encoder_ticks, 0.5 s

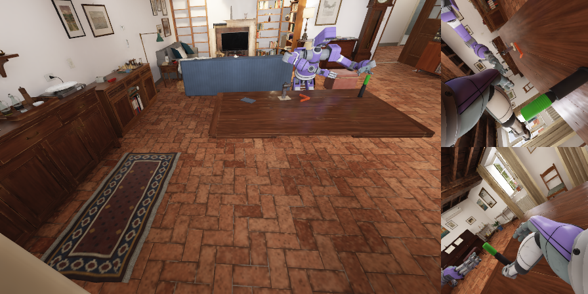R joints 134 43 -115 106 70 8 103, 550 49 996, -20 95 -26, 98 20 0, 70, tips 15 4 124, 21 89 125, 4 90 125, -13 90 121. L joints 22 60 28 102 127 -57 -150, 525 379 974, 98 -16 -13, 18 98 9, 96, tips 15 12 123, 21 -105 124, 4 -106 125, -13 -107 122. Torso joints 327. Base. Camera 2595 -940 1571, -80 -9 -59, -7 100 -5
3573,2532,737,3249,2843,2139,3224,70,15,4,124,21,89,125,4,90,125,-13,90,121,2298,2729,2368,3207,3498,1399,346,96,15,12,123,21,-105,124,4,-106,125,-13,-107,122,327,0,0,2048

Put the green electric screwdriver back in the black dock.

done
